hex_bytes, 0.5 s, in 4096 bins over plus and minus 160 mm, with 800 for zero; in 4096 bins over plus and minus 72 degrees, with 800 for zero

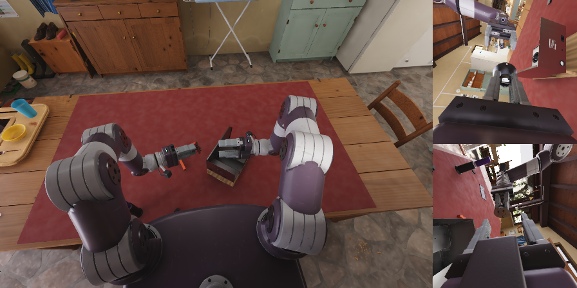R 23 677 406, -100 2 -4, -2 -100 7, 68. L -104 693 413, 91 10 41, -6 99 -10, 23. Base. Camera 1694, 0 84 54, 100 0 0

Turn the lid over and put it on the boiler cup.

8738049137E98637A747198C77787386E997865FFF800800800
